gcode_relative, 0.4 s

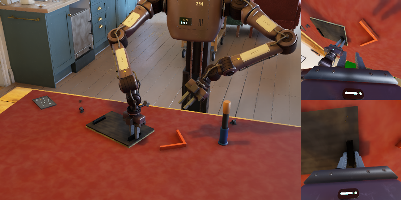R 511 -192 29, 1 0 -100, 37 93 0, 24. L 410 29 185, 41 -58 -71, 45 80 -39, 27. Base. Camera 1921 342 1007, -85 -27 -46, -30 95 -1

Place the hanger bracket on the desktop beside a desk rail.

T1 G91 G1 X0.0 Y0.0 Z0.0 A0.0 B0.0 C0.0 S29.5
T2 G91 G1 X0.4 Y-0.1 Z-0.2
